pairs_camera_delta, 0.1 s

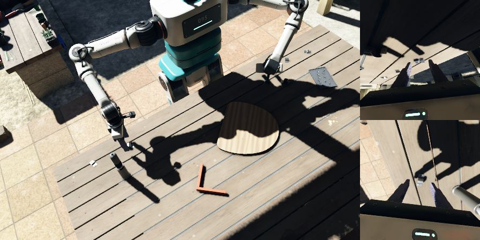R -270 112 1490, 13 57 81, 14 80 -59, 71. L 482 -284 1664, 18 -12 98, -98 -4 17, 59. Base. Camera 1287, -12 -57 -81

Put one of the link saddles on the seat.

R: position x=+0 y=+0 z=+0 rotation rx=+0.0 ry=-0.1 rz=-0.1 | L: position x=+0 y=-2 z=+5 rotation rx=+0.2 ry=+0.9 rz=+1.2 grip=-13 | base forward=+0 left=+0 turn_left=+0.0
